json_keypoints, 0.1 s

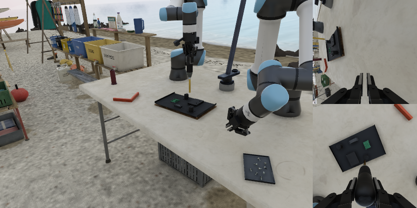R 322 -35 268, 0 1 -100, -26 -97 -1, 36. L 523 407 85, -18 -65 -74, 9 73 -67, 8. Camera 1263 898 590, -54 -73 -41, -79 61 -6
{"right": {"points": [321.2, -36.3, 387.5, 329.0, -7.8, 267.9, 314.4, -62.0, 267.2]}, "left": {"points": [543.8, 485.6, 173.6, 523.9, 417.5, 75.8, 521.5, 396.7, 94.8]}}

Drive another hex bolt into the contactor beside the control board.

{"right": {"points": [319.5, -35.7, 372.5, 324.9, -16.2, 252.5, 314.3, -55.5, 252.6]}, "left": {"points": [550.8, 498.6, 183.7, 537.9, 444.4, 76.4, 528.2, 422.3, 92.8]}}
